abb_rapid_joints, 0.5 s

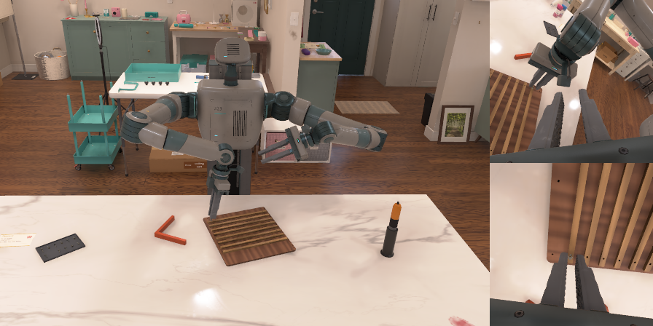R joints 100 19 -109 116 -93 83 -12, 516 -76 807, 9 -18 -98, 95 30 3, 13. L joints 62 65 -50 129 -55 52 9, 449 122 1028, -1 -91 -42, -70 -29 65, 24. Torso joints 592. Base. Camera 1974 -41 1775, -89 5 -45, 5 100 3
T_ROB_R: MoveAbsJ [99.6,19.3,-109.1,115.7,-93.3,82.6,-11.9], vmax, fine, tool0;
T_ROB_R: g_MoveTo 13.0;
T_ROB_L: MoveAbsJ [62.2,64.8,-49.6,129.4,-54.7,52.3,8.7], vmax, fine, tool0;
T_ROB_L: g_MoveTo 24.5;
Set_torso [592.2];
Set_base [0.0,0.0,0.0];

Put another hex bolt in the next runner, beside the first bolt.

T_ROB_R: MoveAbsJ [102.6,40.3,-109.3,128.0,-102.5,76.2,-7.0], vmax, fine, tool0;
T_ROB_R: g_MoveTo 11.0;
T_ROB_L: MoveAbsJ [63.0,64.7,-49.3,129.3,-54.4,52.7,9.5], vmax, fine, tool0;
Set_torso [585.2];
Set_base [0.0,-0.1,0.0];
